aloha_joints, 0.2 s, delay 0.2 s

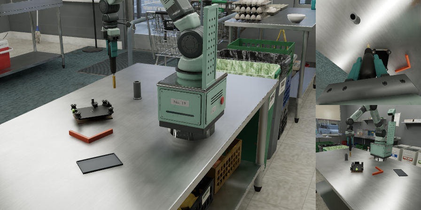R joints -1 28 -13 105 8 48 -76, 460 -105 273, 0 -1 -100, -86 50 0, 34. Camera -629 1469 713, 44 -83 -35, -88 -47 -2
[-0.016, 0.488, -0.228, 1.833, 0.138, 0.834, -1.321, 0.36]

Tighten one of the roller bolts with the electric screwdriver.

[-0.104, 0.529, -0.141, 1.806, 0.098, 0.819, -1.360, 0.26]
